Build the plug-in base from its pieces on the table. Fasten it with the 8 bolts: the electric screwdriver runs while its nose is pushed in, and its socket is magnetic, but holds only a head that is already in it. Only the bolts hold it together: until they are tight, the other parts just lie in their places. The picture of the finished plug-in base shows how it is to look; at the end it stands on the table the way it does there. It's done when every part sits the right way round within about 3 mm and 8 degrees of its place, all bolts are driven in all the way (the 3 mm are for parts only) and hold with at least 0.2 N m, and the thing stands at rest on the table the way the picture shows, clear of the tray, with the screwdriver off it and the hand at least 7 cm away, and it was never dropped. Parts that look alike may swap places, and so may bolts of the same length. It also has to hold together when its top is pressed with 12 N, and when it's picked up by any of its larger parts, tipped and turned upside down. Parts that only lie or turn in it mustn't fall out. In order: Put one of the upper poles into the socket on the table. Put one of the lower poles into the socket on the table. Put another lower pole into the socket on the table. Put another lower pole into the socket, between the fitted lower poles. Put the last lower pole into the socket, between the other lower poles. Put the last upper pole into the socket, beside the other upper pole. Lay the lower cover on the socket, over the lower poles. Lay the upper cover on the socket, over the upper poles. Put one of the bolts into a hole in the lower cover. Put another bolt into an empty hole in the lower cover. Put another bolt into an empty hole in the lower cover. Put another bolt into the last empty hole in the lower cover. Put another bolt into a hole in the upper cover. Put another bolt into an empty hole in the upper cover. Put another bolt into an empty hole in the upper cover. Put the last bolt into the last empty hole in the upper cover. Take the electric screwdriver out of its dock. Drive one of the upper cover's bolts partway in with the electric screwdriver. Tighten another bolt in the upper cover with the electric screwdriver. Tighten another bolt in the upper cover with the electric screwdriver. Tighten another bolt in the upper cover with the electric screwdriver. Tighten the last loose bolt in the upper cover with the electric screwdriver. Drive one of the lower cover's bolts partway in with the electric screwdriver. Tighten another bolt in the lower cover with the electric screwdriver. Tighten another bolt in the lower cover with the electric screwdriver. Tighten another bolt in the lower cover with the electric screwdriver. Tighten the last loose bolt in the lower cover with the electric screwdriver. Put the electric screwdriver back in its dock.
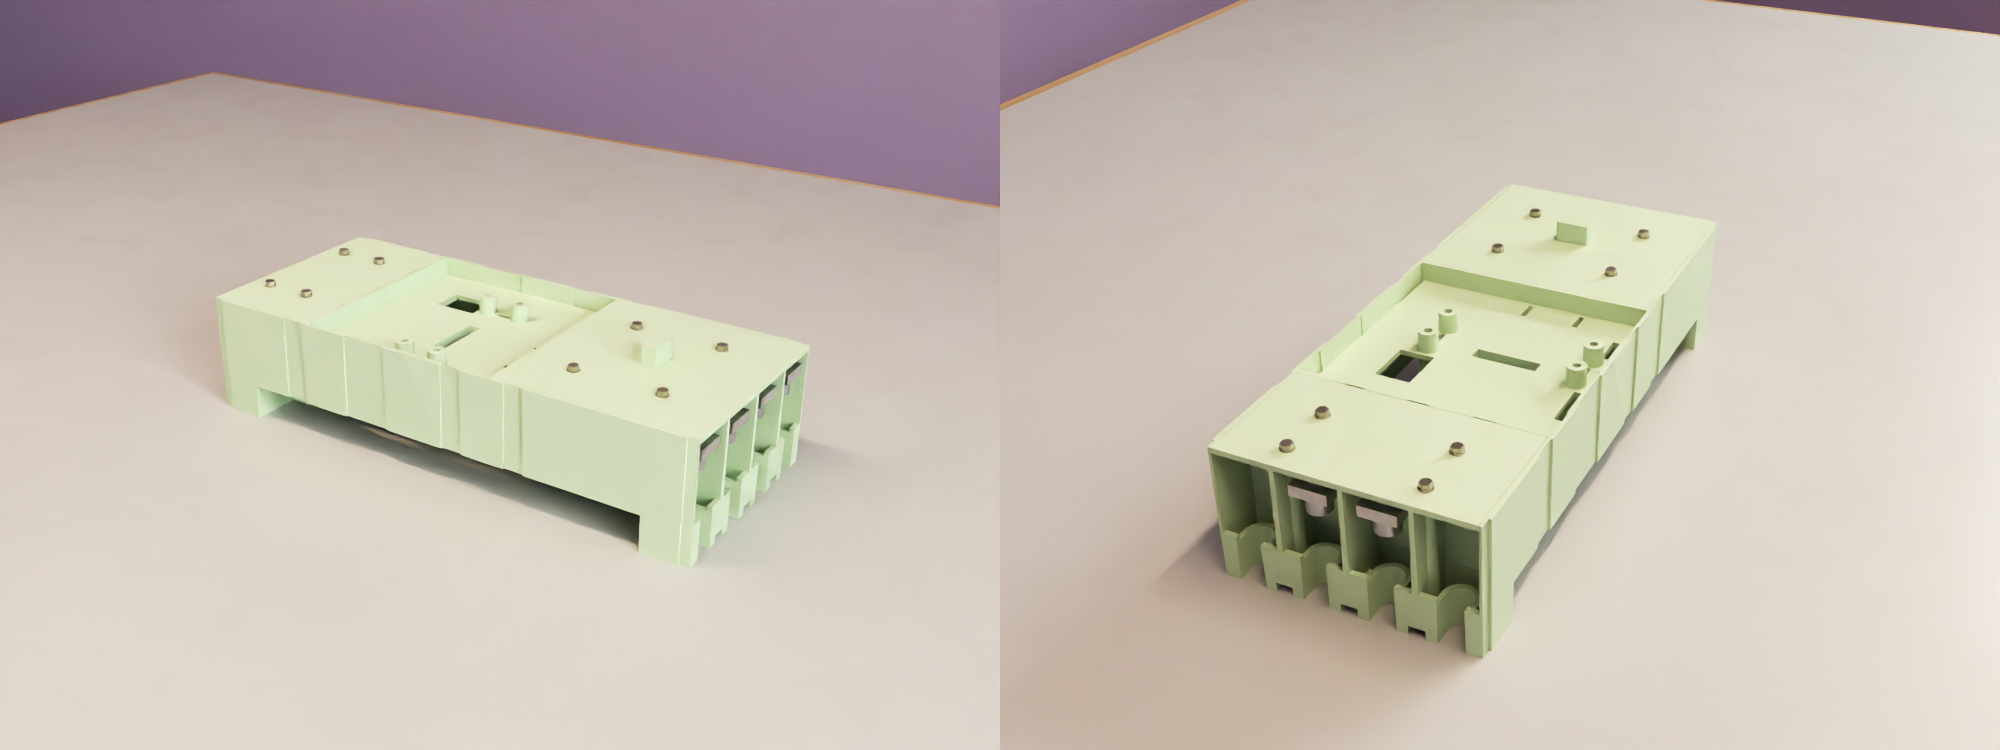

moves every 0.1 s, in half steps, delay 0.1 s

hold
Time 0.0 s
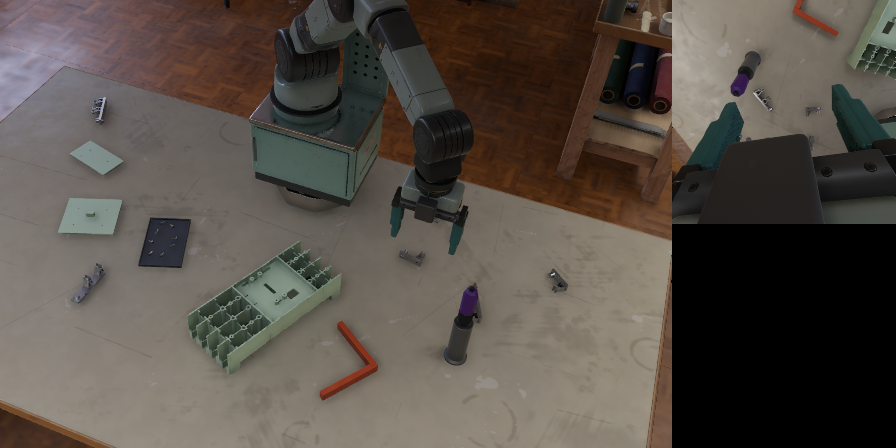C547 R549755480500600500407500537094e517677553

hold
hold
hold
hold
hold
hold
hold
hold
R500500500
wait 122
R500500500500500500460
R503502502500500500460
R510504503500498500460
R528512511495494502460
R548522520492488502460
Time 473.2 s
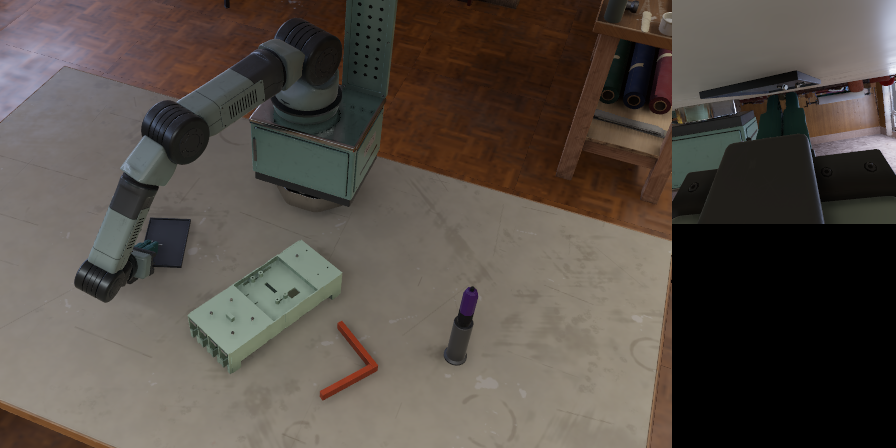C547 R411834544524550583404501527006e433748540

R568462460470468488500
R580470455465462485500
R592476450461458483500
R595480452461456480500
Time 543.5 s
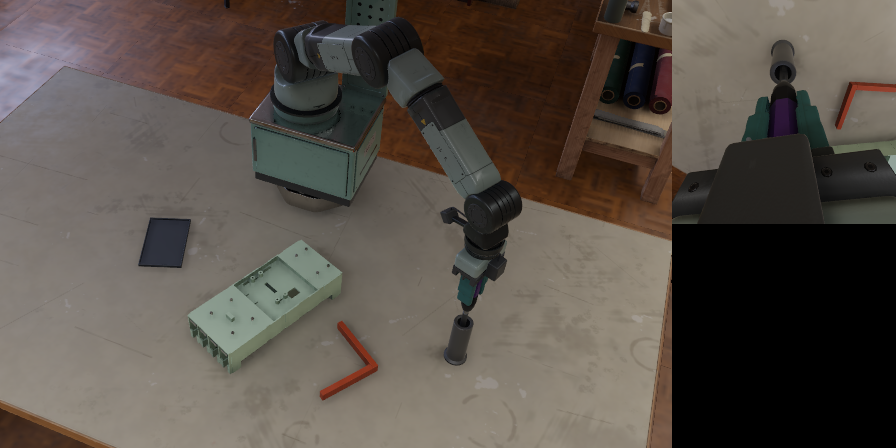C547 R575790479500600500433500426027e530698539

R495426502
R479444509
R460464523
R434488536500502500500
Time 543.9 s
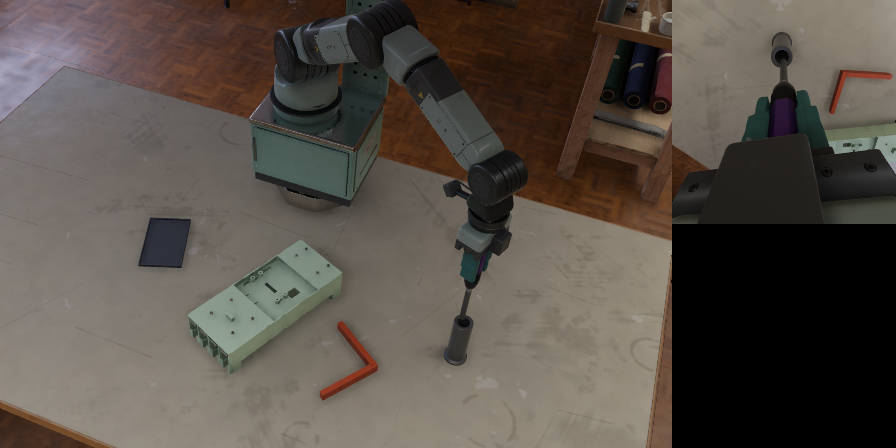C547 R573775480500600500433500426027e527690543

R415504546
R405512552
R402512557502502501500
R404510557502504501500
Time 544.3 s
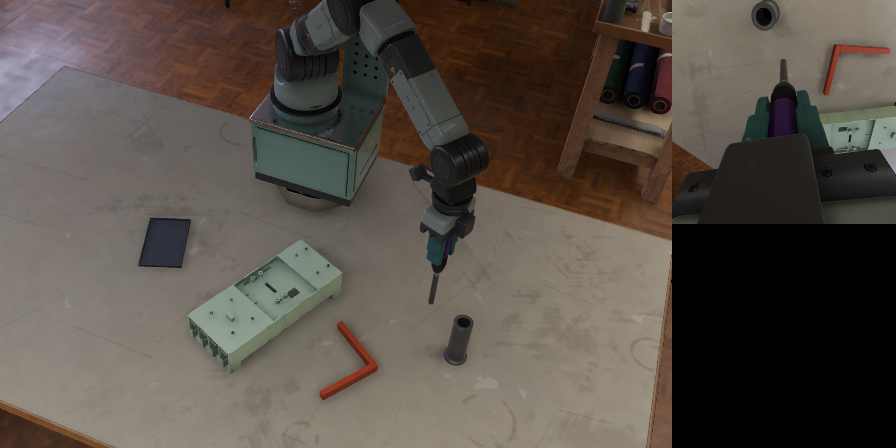C547 R557775489500600500432500427027e517678550

R403510558
R409512561500502500500
R409516564500502500500
R413518566502504501500
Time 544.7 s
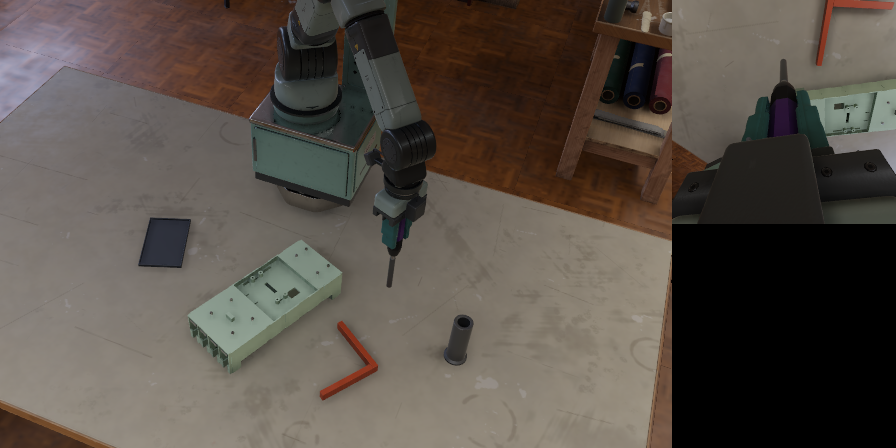C547 R537777502500600500431500428027e507669559

R420518565
R426520564
R425524561500502500500
R441522548
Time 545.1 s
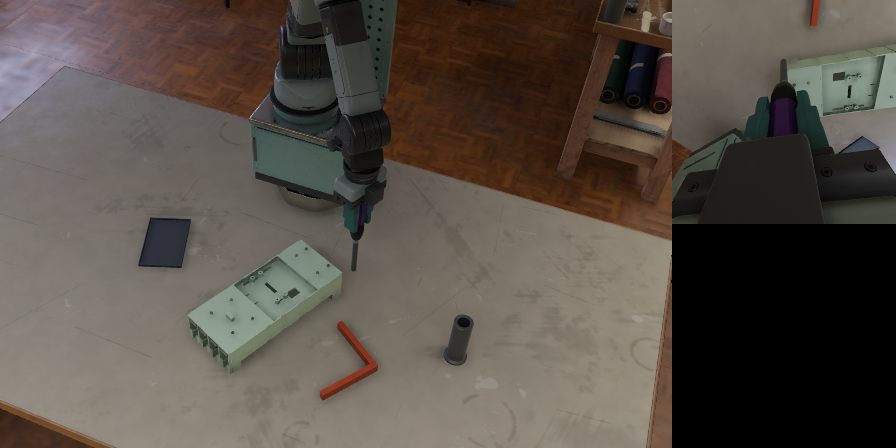C547 R520782515500600501430500429027e500664568

R465518526
R484512512
R494506506
R499502502
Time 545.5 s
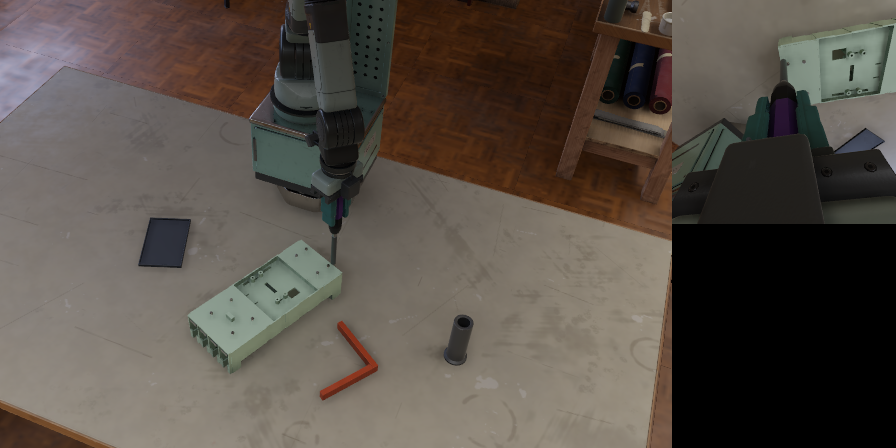C547 R511786522500600501429501430027e497663570

hold
hold
hold
hold
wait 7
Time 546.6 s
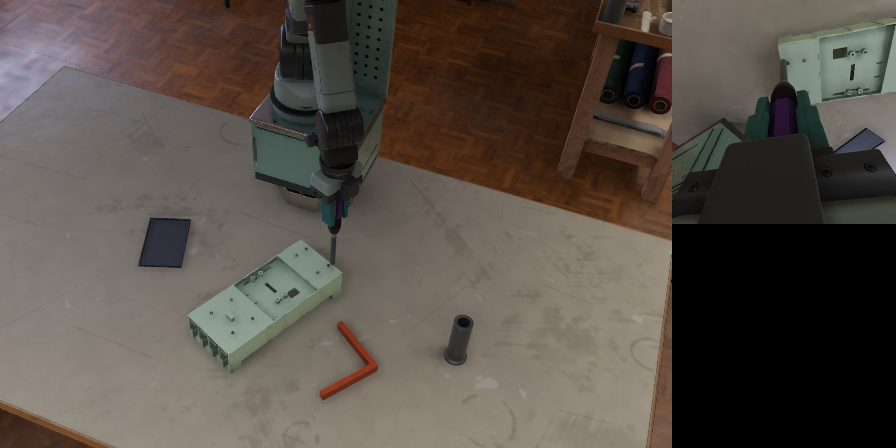C547 R511786522500600501429501430027e497663570

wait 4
R498498499
R495500497
R493502496
R491506500501500503500
R491508500
R496506500
